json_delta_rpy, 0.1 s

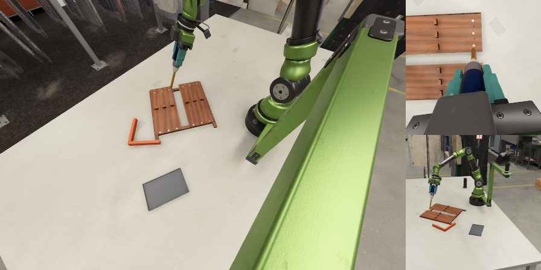R 446 56 167, 24 32 -92, 86 -51 5, 34. Camera 19 448 528, 28 -38 -88, -80 -59 0

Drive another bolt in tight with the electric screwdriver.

{"arm": {"position": {"x": -0.2, "y": 0.9, "z": 2.7}, "rotation": {"roll": -3.2, "pitch": 2.2, "yaw": 0.1}, "grip": 0.01}}
